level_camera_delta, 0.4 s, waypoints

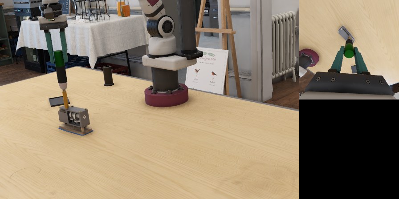R -316 255 1328, 0 100 0, -100 0 -4, 30. Camera 505, -3 30 95, 100 9 0

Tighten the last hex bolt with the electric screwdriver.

R500504500500500500470
